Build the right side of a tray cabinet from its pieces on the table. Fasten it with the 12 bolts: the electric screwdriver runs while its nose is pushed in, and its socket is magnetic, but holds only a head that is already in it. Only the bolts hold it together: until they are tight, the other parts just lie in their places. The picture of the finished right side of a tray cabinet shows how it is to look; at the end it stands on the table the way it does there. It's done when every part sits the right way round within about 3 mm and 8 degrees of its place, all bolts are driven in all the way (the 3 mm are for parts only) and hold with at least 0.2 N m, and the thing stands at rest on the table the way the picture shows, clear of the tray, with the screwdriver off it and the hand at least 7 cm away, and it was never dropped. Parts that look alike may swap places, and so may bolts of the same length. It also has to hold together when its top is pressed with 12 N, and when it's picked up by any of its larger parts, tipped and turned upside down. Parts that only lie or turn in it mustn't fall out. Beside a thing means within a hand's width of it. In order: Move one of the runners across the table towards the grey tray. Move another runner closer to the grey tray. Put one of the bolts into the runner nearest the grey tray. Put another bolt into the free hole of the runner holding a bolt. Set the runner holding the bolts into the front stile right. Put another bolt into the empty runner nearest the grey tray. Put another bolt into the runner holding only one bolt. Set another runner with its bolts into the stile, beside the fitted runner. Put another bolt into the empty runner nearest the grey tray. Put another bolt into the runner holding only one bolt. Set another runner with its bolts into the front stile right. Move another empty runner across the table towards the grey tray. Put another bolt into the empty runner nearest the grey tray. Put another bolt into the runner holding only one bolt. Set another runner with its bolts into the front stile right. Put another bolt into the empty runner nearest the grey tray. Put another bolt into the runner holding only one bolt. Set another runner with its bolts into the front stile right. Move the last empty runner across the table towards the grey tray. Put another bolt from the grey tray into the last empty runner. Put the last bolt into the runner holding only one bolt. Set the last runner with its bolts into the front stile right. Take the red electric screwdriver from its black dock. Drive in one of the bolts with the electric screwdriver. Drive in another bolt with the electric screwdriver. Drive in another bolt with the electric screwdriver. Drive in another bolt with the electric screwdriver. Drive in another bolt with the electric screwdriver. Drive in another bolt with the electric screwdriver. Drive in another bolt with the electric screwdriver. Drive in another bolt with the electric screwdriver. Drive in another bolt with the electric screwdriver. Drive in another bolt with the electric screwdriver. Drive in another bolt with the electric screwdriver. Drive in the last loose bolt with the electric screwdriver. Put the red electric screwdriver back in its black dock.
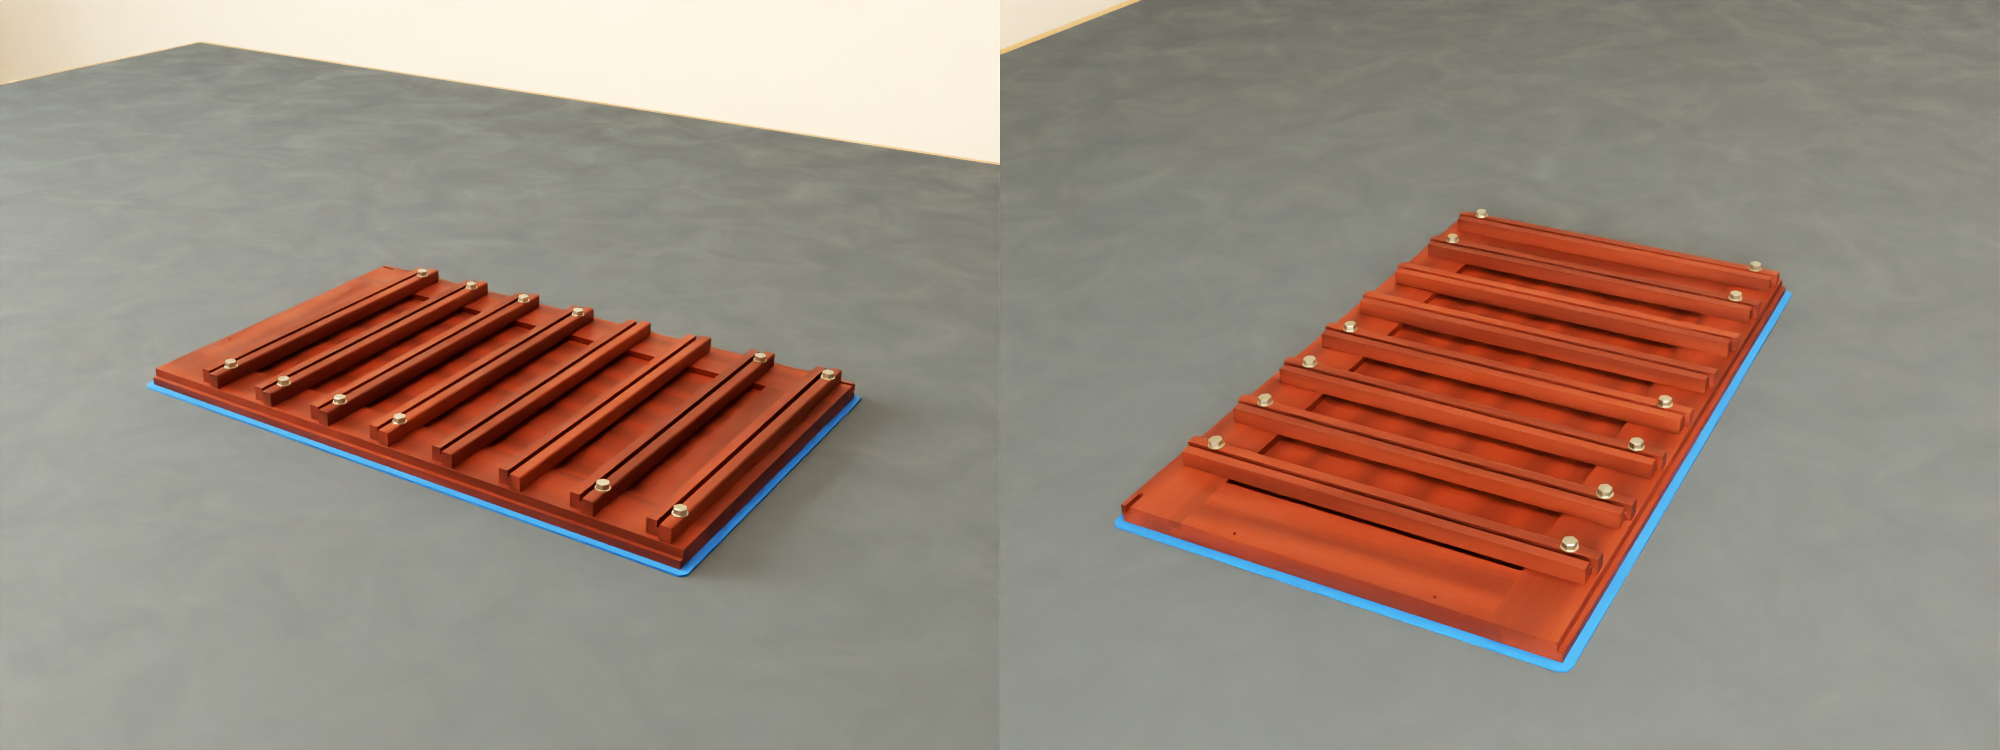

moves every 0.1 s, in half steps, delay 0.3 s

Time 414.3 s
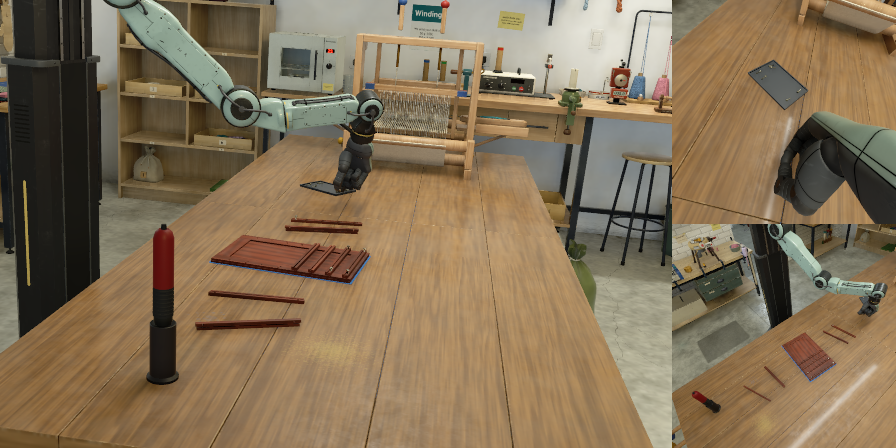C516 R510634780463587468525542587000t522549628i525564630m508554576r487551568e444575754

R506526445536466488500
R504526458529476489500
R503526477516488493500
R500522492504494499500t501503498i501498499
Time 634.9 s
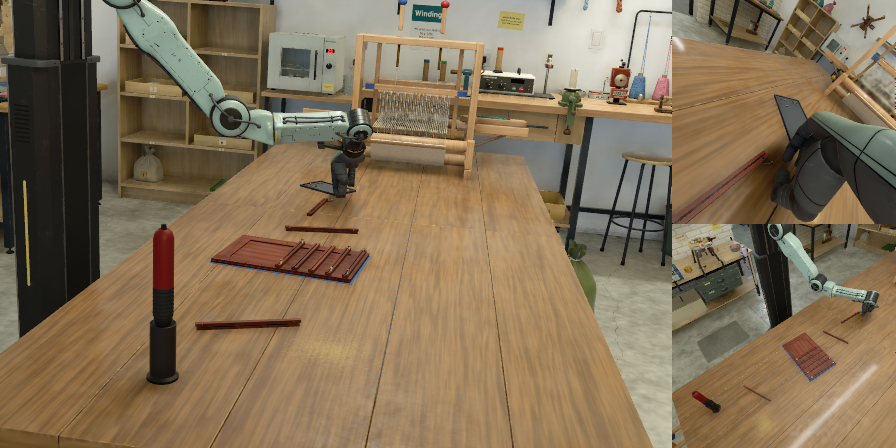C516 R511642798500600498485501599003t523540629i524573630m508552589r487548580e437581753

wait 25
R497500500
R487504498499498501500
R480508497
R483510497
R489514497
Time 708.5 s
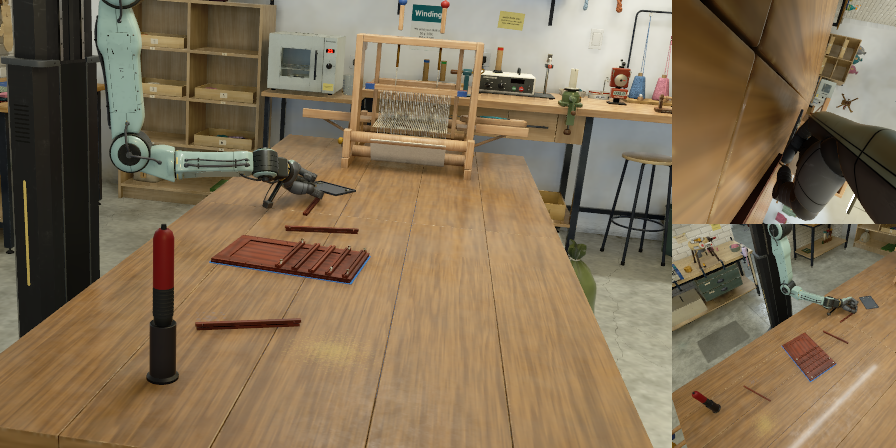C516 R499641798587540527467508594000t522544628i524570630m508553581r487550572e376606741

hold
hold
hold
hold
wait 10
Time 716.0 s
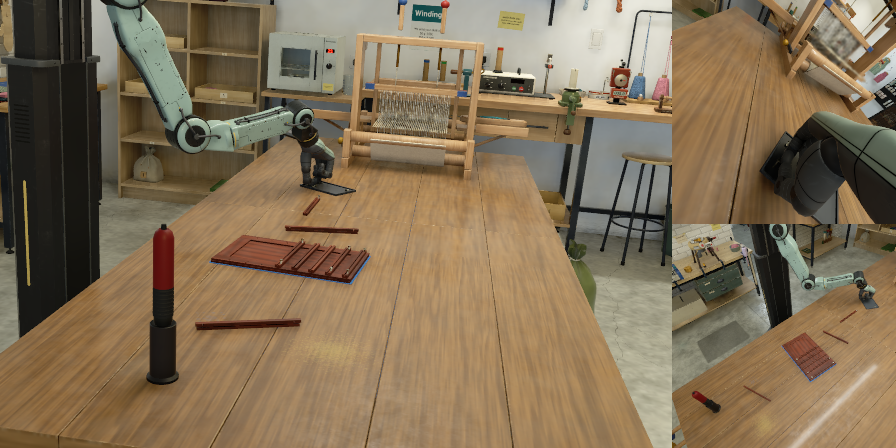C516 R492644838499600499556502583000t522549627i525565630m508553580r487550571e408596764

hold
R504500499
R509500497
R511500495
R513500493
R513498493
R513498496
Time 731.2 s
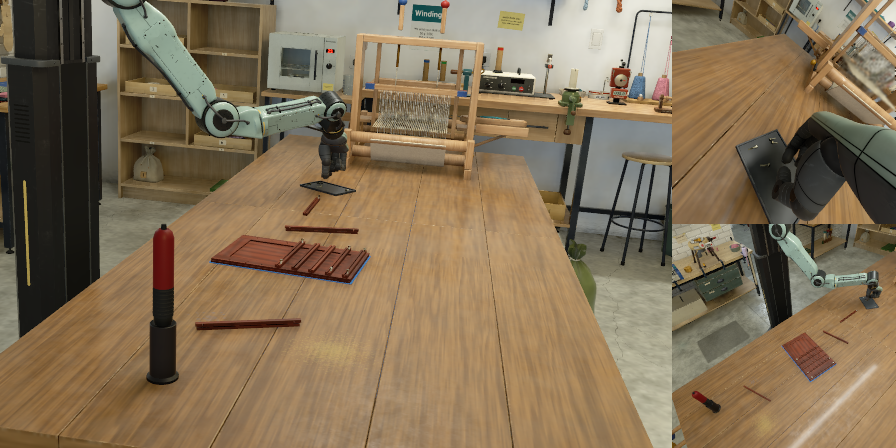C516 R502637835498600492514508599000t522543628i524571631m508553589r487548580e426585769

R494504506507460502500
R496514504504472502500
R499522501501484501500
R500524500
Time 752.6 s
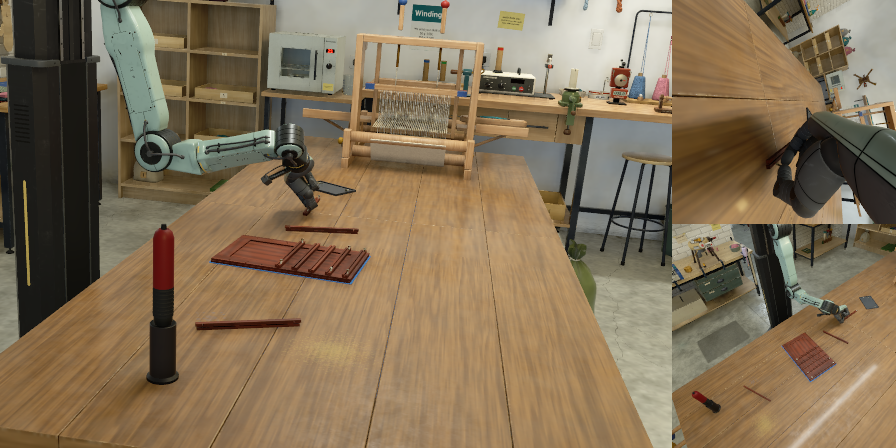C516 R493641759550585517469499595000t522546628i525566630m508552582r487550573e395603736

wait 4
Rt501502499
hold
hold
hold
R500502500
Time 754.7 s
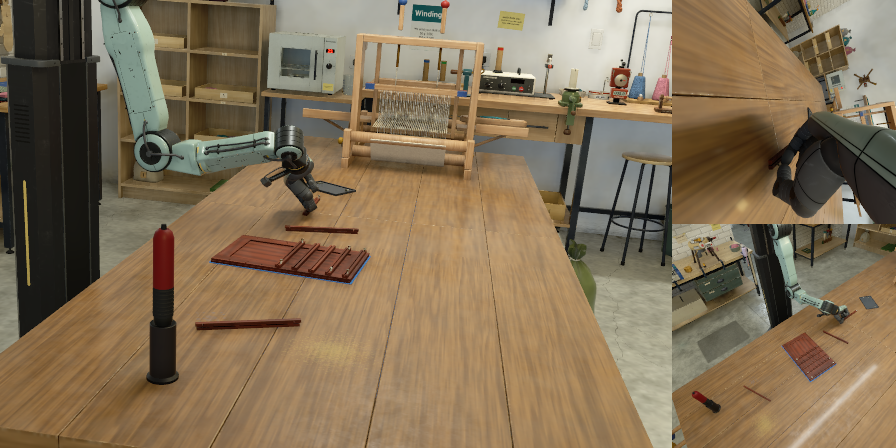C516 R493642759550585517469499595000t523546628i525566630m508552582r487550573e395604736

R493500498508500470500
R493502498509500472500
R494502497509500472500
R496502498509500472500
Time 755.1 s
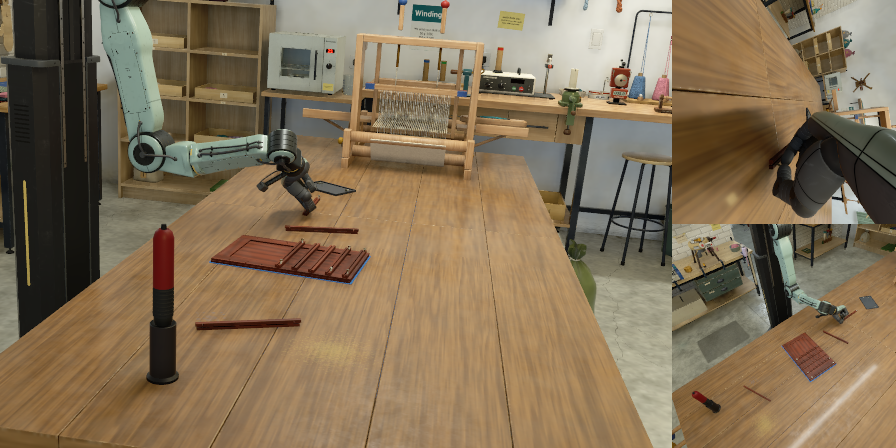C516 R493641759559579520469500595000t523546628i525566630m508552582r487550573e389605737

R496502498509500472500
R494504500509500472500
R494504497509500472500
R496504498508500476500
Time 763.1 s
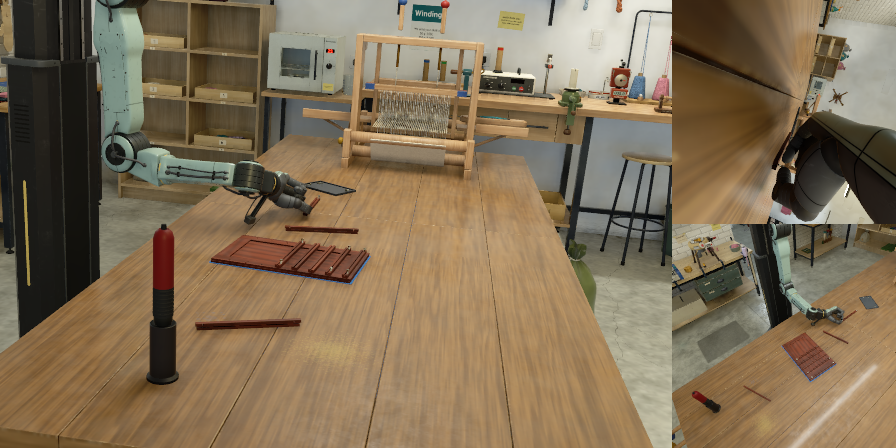C516 R492641758585544528468500595000t522542628i524571630m507552589r487548580e374606740

R501480510502512534500t500499500i500501500
R501484513503516544500
R500486517502518548500
R501490518502522551500t500499500i499501500
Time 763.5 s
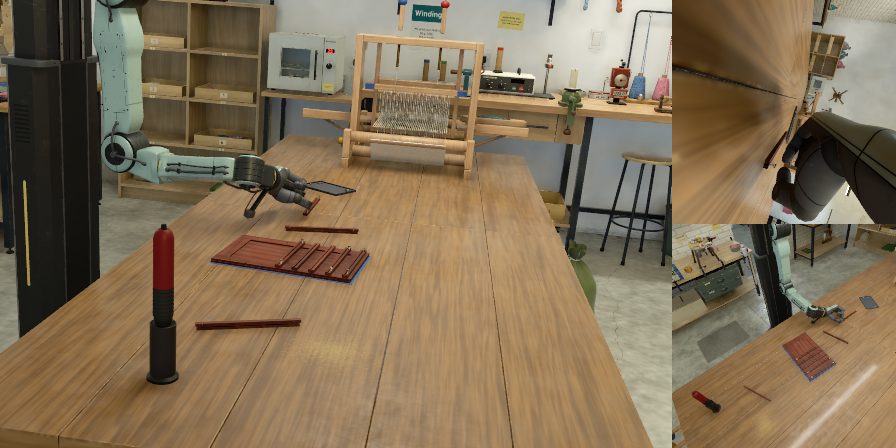C516 R491637759582551526472497596000t522542628i524571630m507552589r487548580e374606740

R501494518502528551500
R501498518500532550500t501498500i500502500
R502498517499536545500t500499500i500501500
R502498517500542541500t500498500i500502500
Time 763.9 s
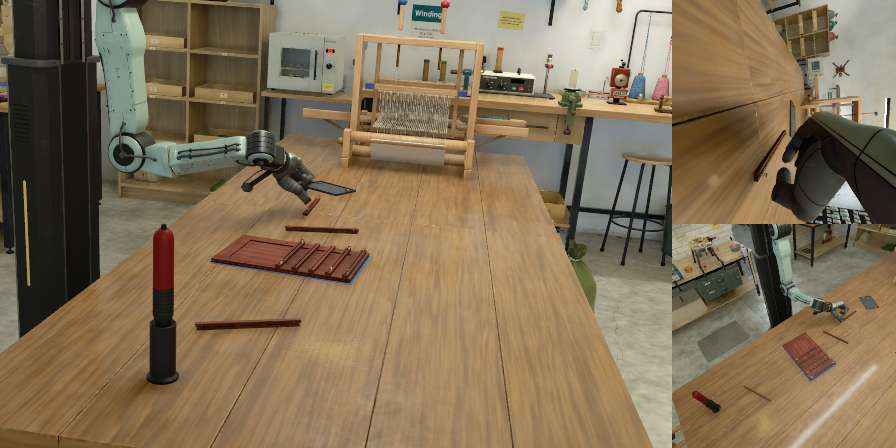C516 R491636762561578515490488599002t522541628i524572630m507552590r487548580e380606739

R502498517500544538500i500501500
R502500517501546535500t500498500i500502500
R504500516501548533500i500501500
R504500516502550528500t500498500i499502500
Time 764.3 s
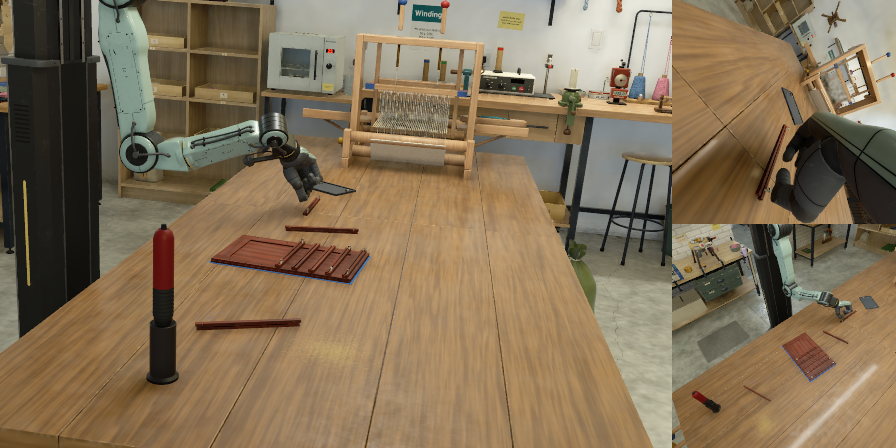C516 R490636765537593502519490598004t522540628i524573630m507552590r487548580e385605739

R505498514501552524500
R505498514502554520500
R505500517505556514500t500500501
R505498517507558510500
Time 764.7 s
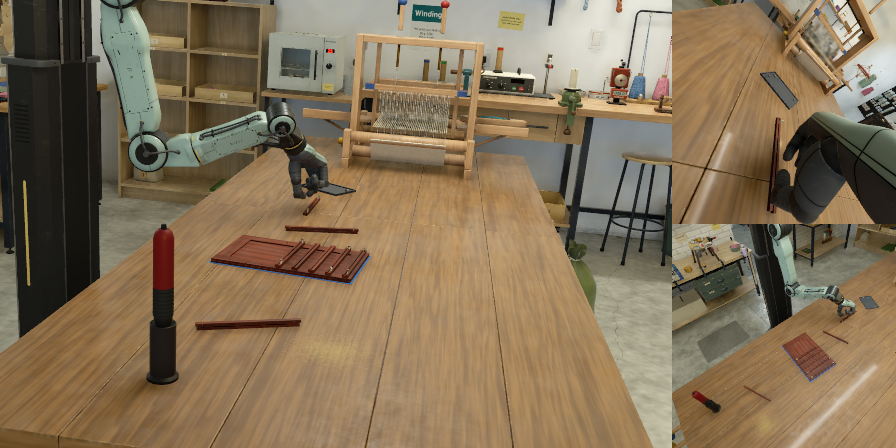C516 R490637768511599494554499584007t522538628i524575630m507552590r487548580e389605741

R505496514507558507500
R505494514507556504500
R505490514508556500500
R507488513513556496500
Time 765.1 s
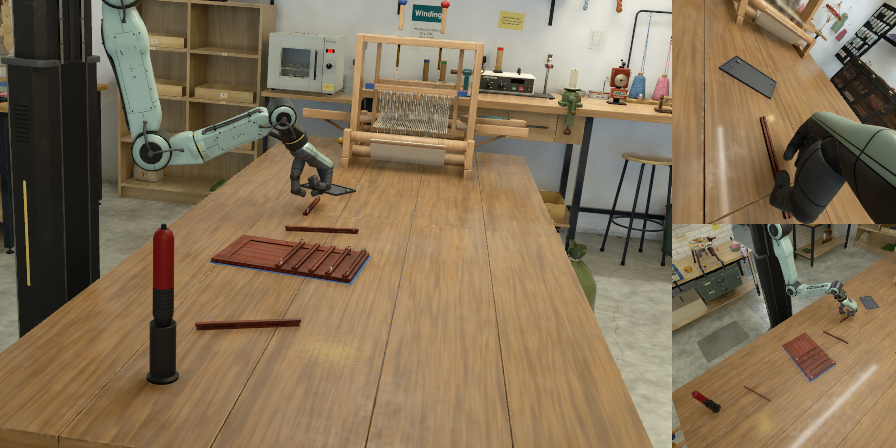C516 R491636772495600497587506549008t522537629i523576630m507552590r487548580e389605743

R507486513514556492500
R505494511514550492500
R503506511512540492500
R501518507507524496500
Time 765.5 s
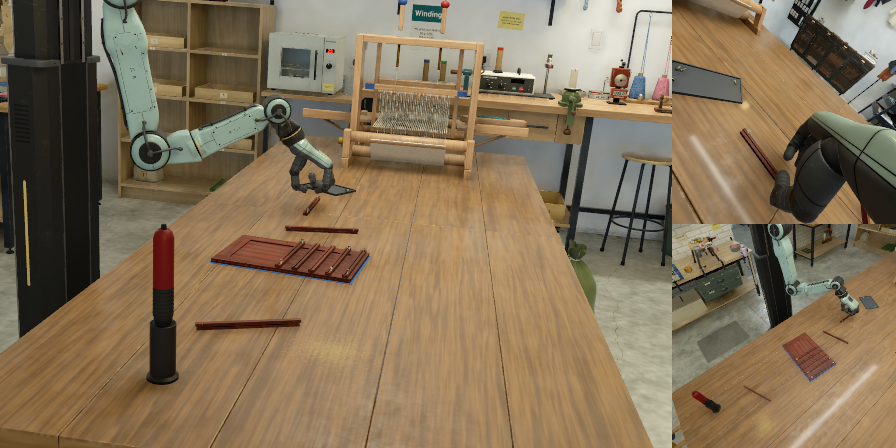C516 R493634775495600507600504509008t522537629i523576630m507552590r487548580e386605744

R503528503501510499500
R500526500500502500500
hold
hold
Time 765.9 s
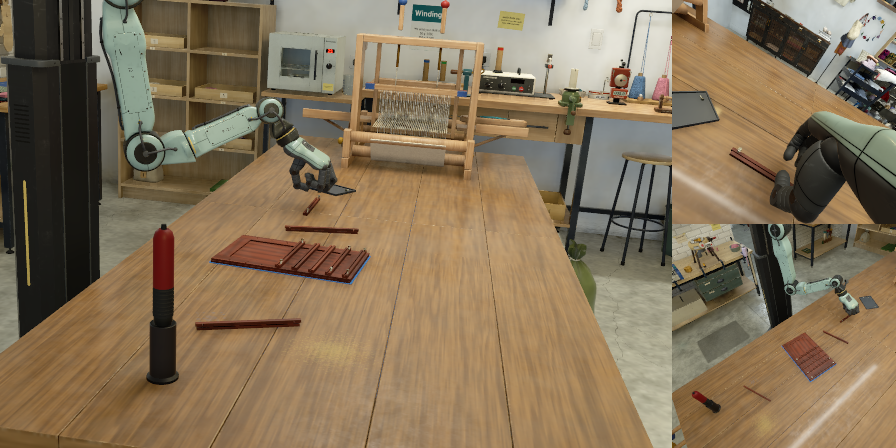C516 R494636777502599515599500484008t522537629i523576630m507552590r487548580e383606744

hold
hold
hold
hold
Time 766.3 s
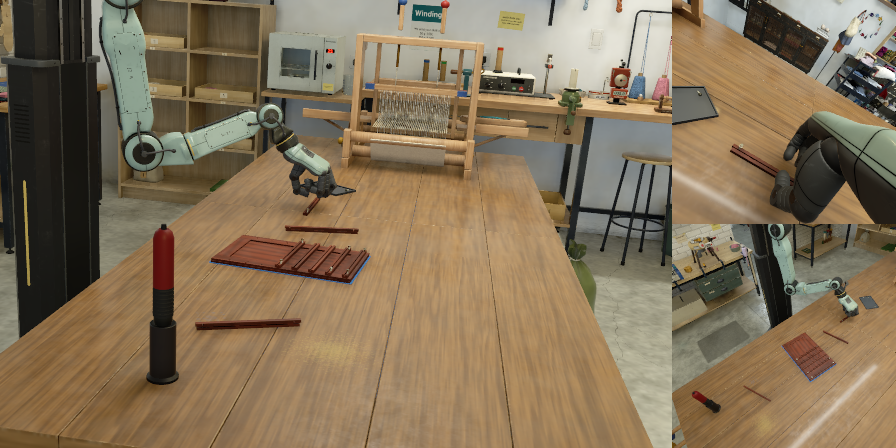C516 R493639777502599515599500483008t522537629i523576630m507552590r487548580e383606744

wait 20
R501510499
R503520500
R500526500
R499526501
R500522500
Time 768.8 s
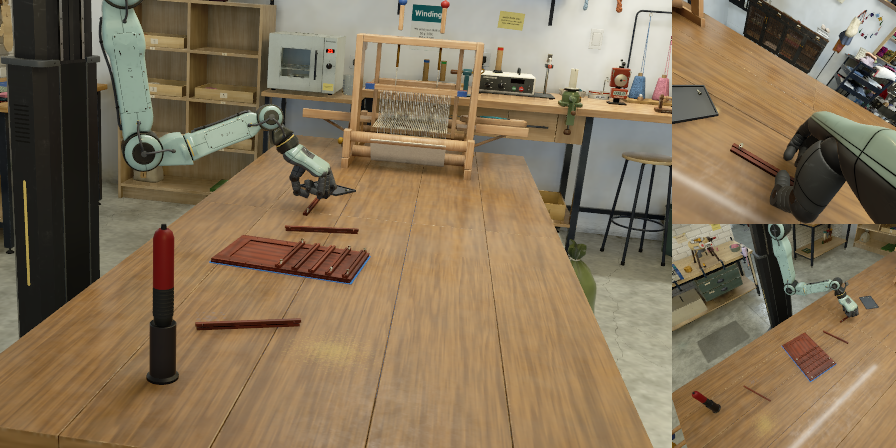C516 R494640777502599515599500484008t522537629i523576630m507552590r487548580e382606744

R500518500
R499512499
hold
Rt500499500
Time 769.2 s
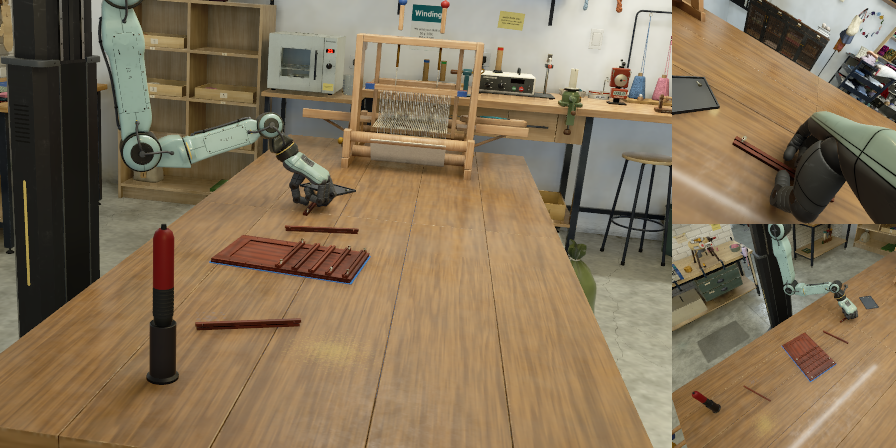C516 R494645778502599515599500483008t522537629i523576630m507552590r487548580e381606744

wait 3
Rt500501501i500498501
Rt500501500i500499500
R500502500t500503499i500496499m501500497r500500498
Rt500506497i501494497m501500496r500500496
hold
Rt501504499i501496499m500500496r500500496
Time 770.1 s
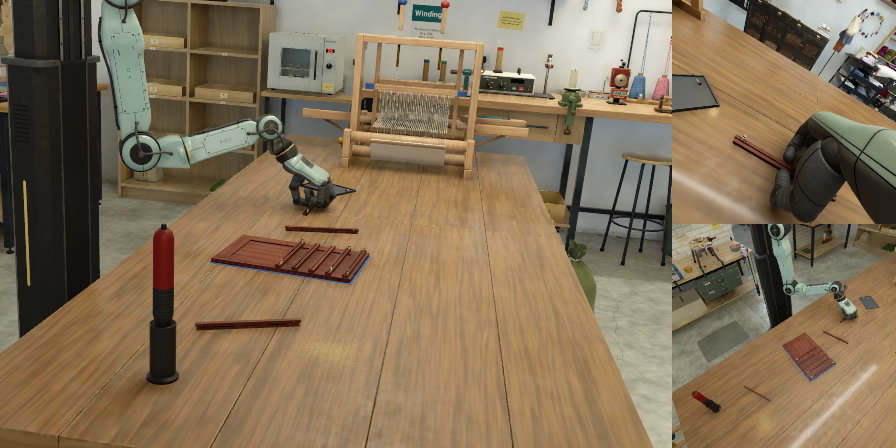C516 R494646777503599515599500483007t522538628i524575630m507552589r487548580e381606744

Rt500503500m500500496r500500497
Ri500497500m500500496r500500497
Rt500504499i500496499m500500496r500500497
Rt500505499m500500496r500501497
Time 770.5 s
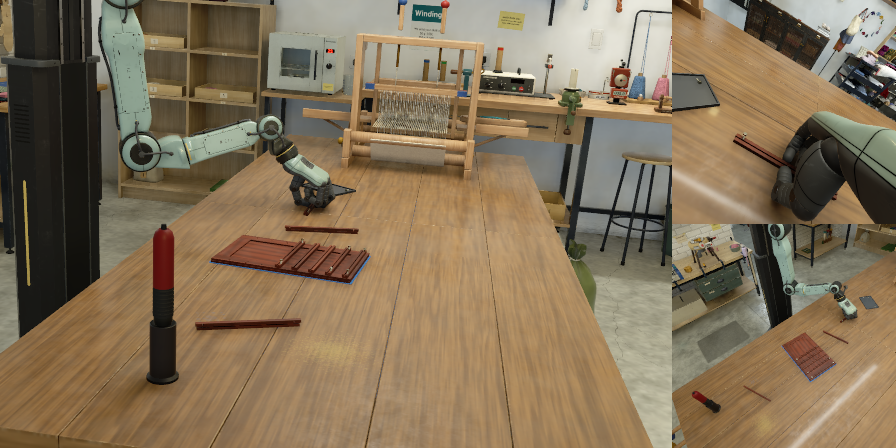C516 R494646777502599515599500483000t523542627i525570628m508552584r487548575e381606744

Ri501495499m500500496r500501497
Rm500501497r500501497
Rt501505498m500501498
Rt501506498i501494498m500502498r500501498
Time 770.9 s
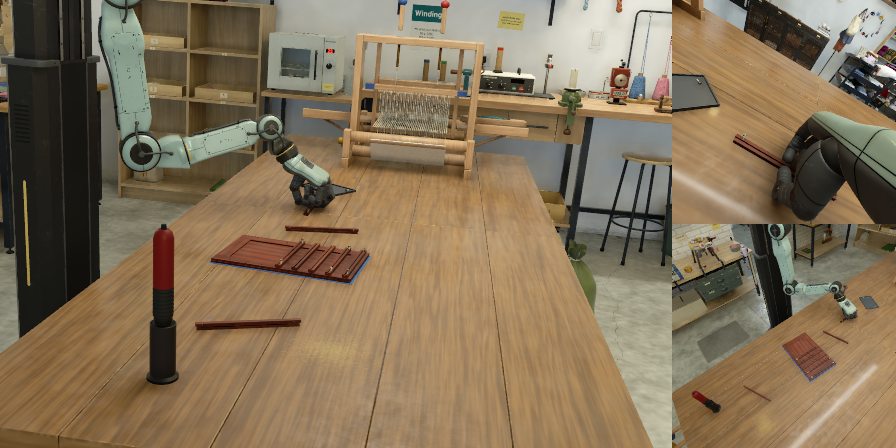C516 R494646777503599515599500483000t522543628i524570629m508552578r487549571e381606744

R500500500r500502499
hold
R500500500i501494497r499501499
hold
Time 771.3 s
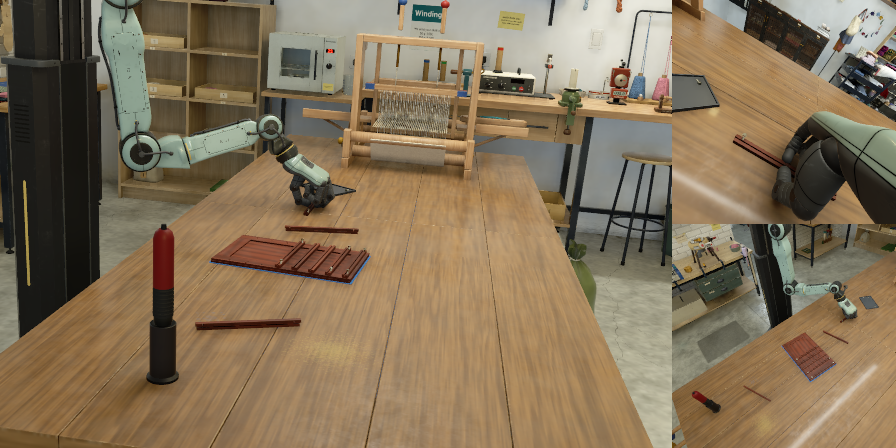C516 R494646777503599515599500483000t522543628i525570630m508554576r487550568e381606744

R500498500
hold
R500498500
R500498500
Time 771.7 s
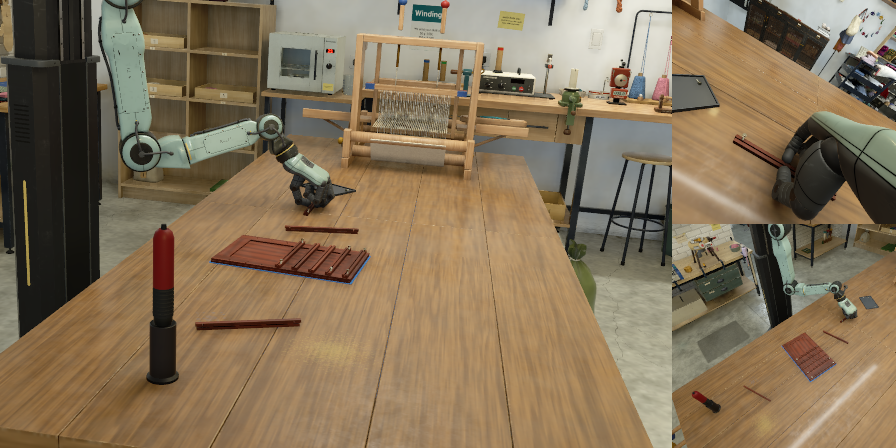C516 R494646777502599515599500483000t522543628i525570630m508554576r486552567e381606744

hold
hold
hold
hold
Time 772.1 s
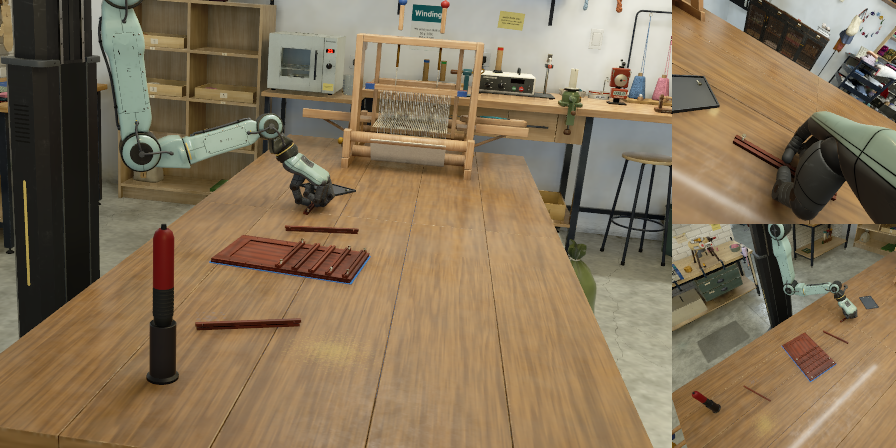C516 R494645777502599515599500483000t522543628i525570630m508554576r486552567e381606744

hold
hold
R500498500
R500488500
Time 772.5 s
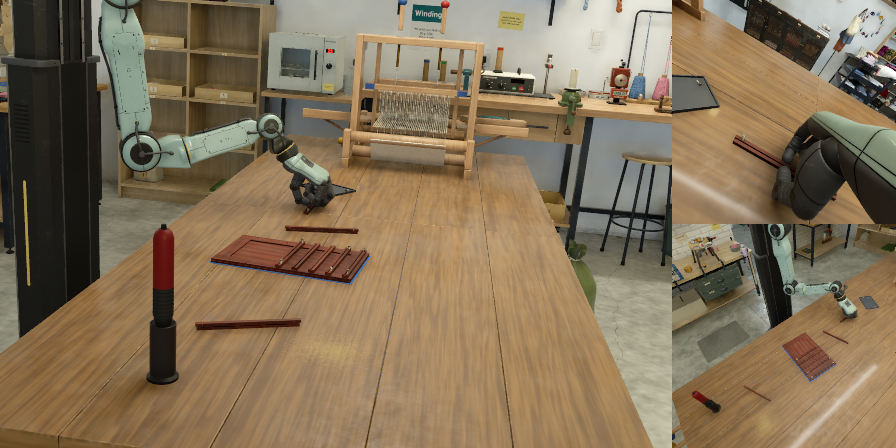C516 R494645777502599515599500483000t522543628i525570630m508554576r486552567e381606744

R499474499
R500462494
R499456487
R498458477
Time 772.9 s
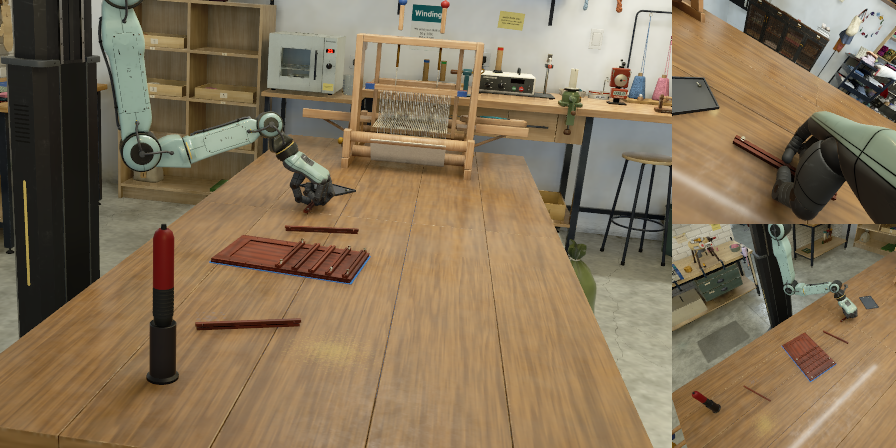C516 R494644777502599515599500483000t522543628i525570630m508554576r486552567e381606744

R499466467500500503500
R498474460
R498478458501500504500
R497484453
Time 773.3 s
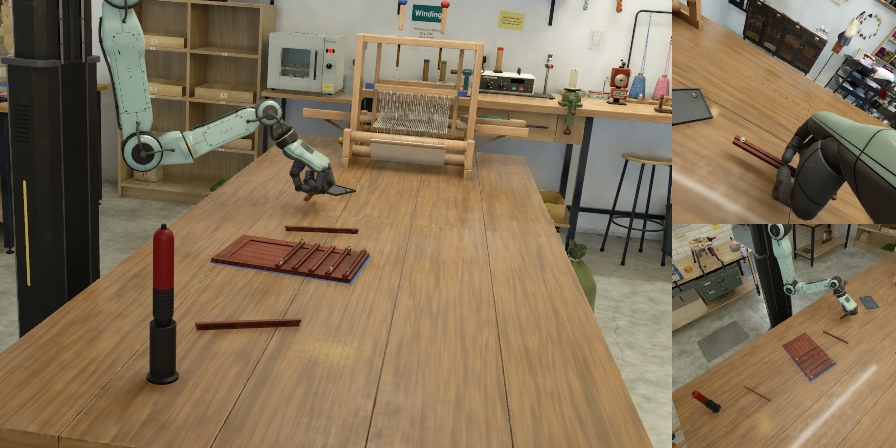C516 R493635774503599515599500483000t522543628i525570630m508554576r486552567e382606744

R497488453500502503500
R497494453
R498496452500502503500
R497500450
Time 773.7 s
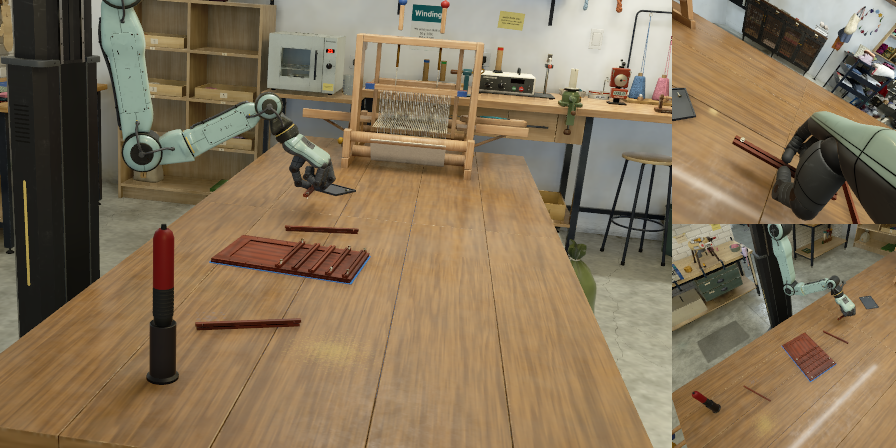C516 R493630764500599516599502483000t522543628i525570630m508554576r486552567e383606743

R498500449500500503500
R496500449
R496498449501502501500
R494498450
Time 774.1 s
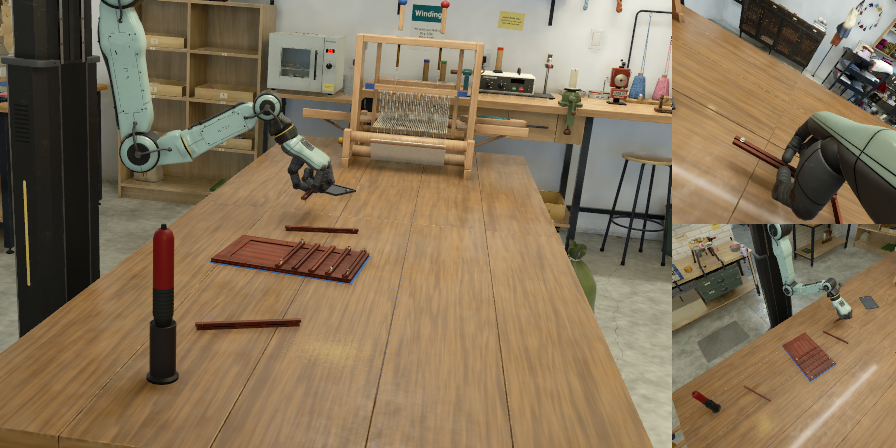C516 R492630753499599516598504482000t522543628i525570630m508554576r486552567e383606741

R495498452501500501500
R495498452
R494498450
R494498450501502499500
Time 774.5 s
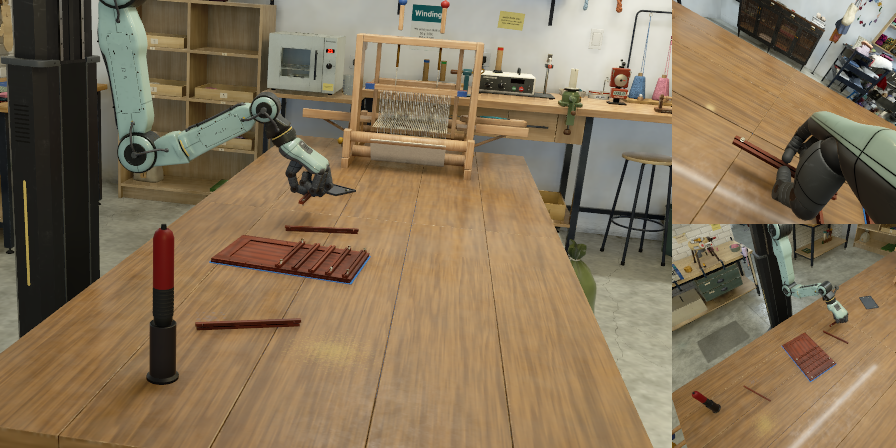C516 R491629742498598517598505482000t522543628i525570630m508554576r486552567e383606740

R494498450
R493500452
R493500452500500500500
R493500452501502499500
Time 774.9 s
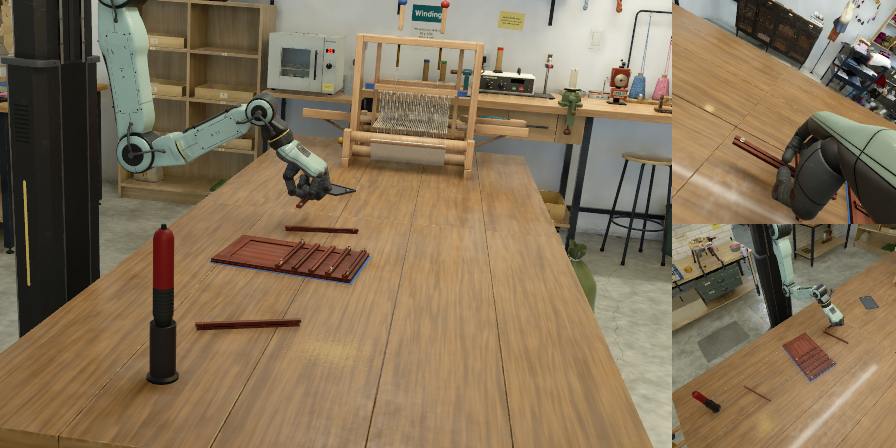C516 R490629731498598519598505481000t522543628i525570630m508554576r486552567e383606738

R493498452
R490500452
R491500453500500497500
R493498452
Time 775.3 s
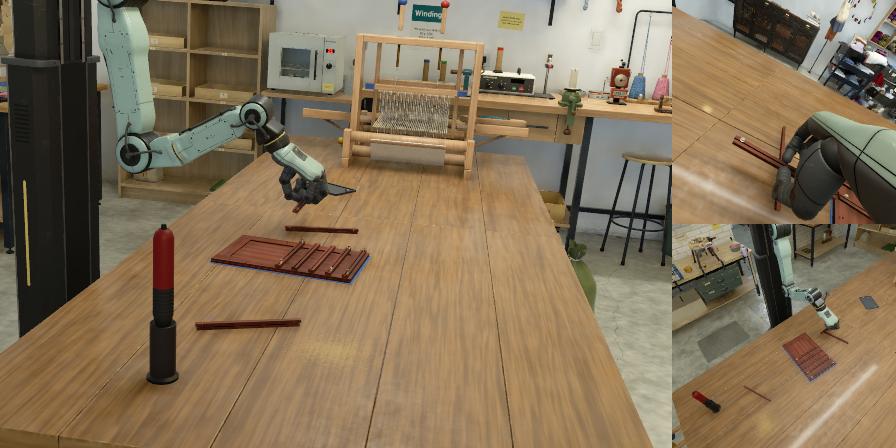C516 R489629720499598520598505481000t522543628i525570630m508554576r486552567e383606736

R491498453500502497500
R491498453500502497500
R490500452500502497500
R490498452500502497500
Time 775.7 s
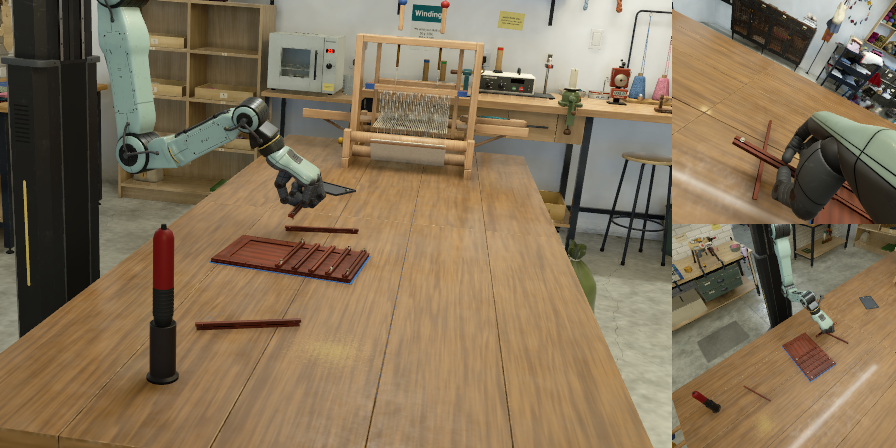C516 R487628710501598520598503481000t522543628i525570630m508554576r486552567e384605734

R488498453500500497500
R488498453499500496500
R488500453499502496500
R488500453500502497500
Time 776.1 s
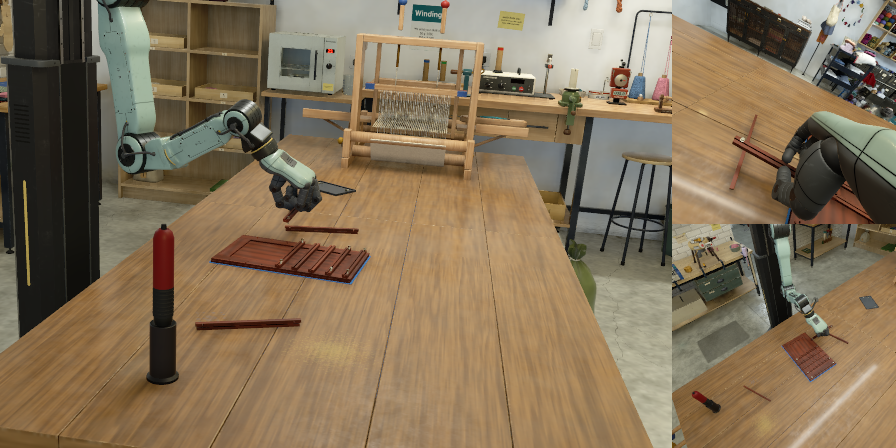C516 R485628698504598521598501480000t522543628i525570630m508554576r486552567e385605731

R488500453500502497500
R488498453499502496500
R488500456497502494500
R488504456497502494500
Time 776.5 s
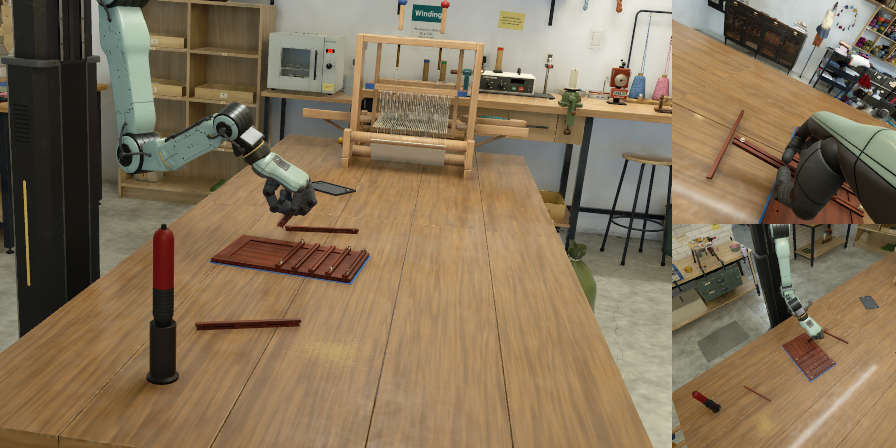C516 R483628689507598521598498479000t522543628i525570630m508554576r486552567e385605729

R488506456499502496500
R488510456499502496500
R487514457497502494500
R488520459497502494500
